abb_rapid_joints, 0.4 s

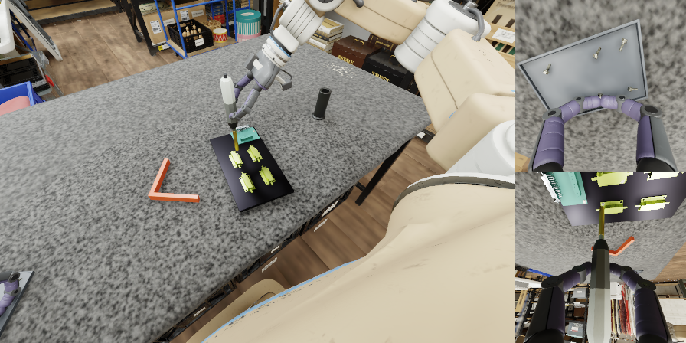R joints 92 56 -73 89 -72 22 -28, 485 -266 179, 24 60 -76, -92 38 1, 20, tips 0 -18 146, 0 18 145. L joints 105 36 -124 91 -63 8 -84, 430 321 1, 1 1 -100, 66 -75 0, 0, tips 0 7 130, 0 -6 130. Torso joints 405. Base. Head -37 52. Camera 92 -46 507, 49 -37 -79, -60 -80 0
T_ROB_R: MoveAbsJ [92.1,56.4,-72.8,88.9,-72.0,21.6,-28.3], vmax, fine, tool0;
T_ROB_R: g_MoveTo 19.9;
T_ROB_R: Set_thumb [0.0,-18.1,145.6];
T_ROB_R: Set_index [0.0,18.4,145.4];
T_ROB_L: MoveAbsJ [104.7,36.0,-124.1,91.1,-63.1,8.1,-84.4], vmax, fine, tool0;
T_ROB_L: g_MoveTo 0.0;
T_ROB_L: Set_thumb [0.0,7.4,129.7];
T_ROB_L: Set_index [0.0,-6.2,130.3];
Set_torso [405.3];
Set_base [0.0,0.0,0.0];
Set_head [-37.0,52.0];

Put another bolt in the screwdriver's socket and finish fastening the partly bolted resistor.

T_ROB_R: MoveAbsJ [94.1,56.2,-72.4,88.7,-73.6,22.3,-27.7], vmax, fine, tool0;
T_ROB_R: g_MoveTo 5.1;
T_ROB_R: Set_thumb [0.0,15.9,125.7];
T_ROB_R: Set_index [0.0,-25.8,116.2];
T_ROB_L: MoveAbsJ [104.2,37.5,-119.5,91.6,-67.4,7.2,-85.4], vmax, fine, tool0;
T_ROB_L: Set_thumb [0.0,-0.6,124.7];
T_ROB_L: Set_index [0.0,5.8,122.2];
Set_torso [393.6];
